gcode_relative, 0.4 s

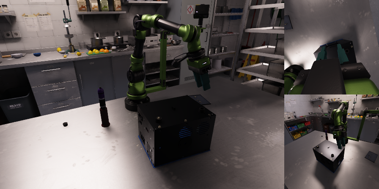R 420 132 265, 16 28 -95, 97 -24 9, 38. Camera 886 -369 524, -83 38 -42, 43 90 -3

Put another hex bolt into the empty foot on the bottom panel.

G91 G1 X-63.3 Y58.7 Z12.5 A-6.0 B-2.0 C18.7 S37.7
